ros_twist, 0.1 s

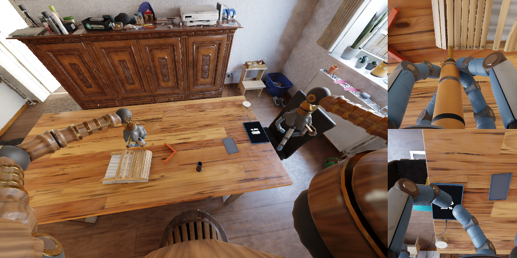R 518 -632 318, 0 -1 -100, 70 71 0, 9, tips 0 -15 163, 146 0 158, 0 14 163, -146 0 158. L 669 287 177, 2 0 -100, -63 78 -1, 17, tips 0 21 178, 18 -18 176, -13 -15 175, -14 11 176. Base. Camera 111 -13 991, 61 -9 -79, -14 -99 0

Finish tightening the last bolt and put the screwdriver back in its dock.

right_twist: {linear: {x: 0.000, y: 0.000, z: 0.000}, angular: {x: 0.00, y: 0.00, z: 0.00}}
right_gripper: {position: 0.010}
right_thumb: {thumb_x: 0.000, thumb_y: 0.000, thumb_z: 0.000}
right_index: {index_x: 0.000, index_y: 0.000, index_z: 0.000}
right_middle: {middle_x: 0.000, middle_y: 0.000, middle_z: 0.000}
right_ring: {ring_x: 0.000, ring_y: 0.000, ring_z: 0.000}
left_twist: {linear: {x: 0.000, y: 0.000, z: 0.000}, angular: {x: 0.00, y: 0.00, z: 0.00}}
left_gripper: {position: 0.002}
left_thumb: {thumb_x: 0.000, thumb_y: 0.000, thumb_z: -0.009}
left_index: {index_x: 0.000, index_y: 0.000, index_z: 0.000}
left_middle: {middle_x: 0.000, middle_y: 0.000, middle_z: 0.000}
left_ring: {ring_x: 0.000, ring_y: 0.000, ring_z: 0.000}
cmd_vel: {linear: {x: 0.000, y: 0.000}, angular: {z: 0.00}}
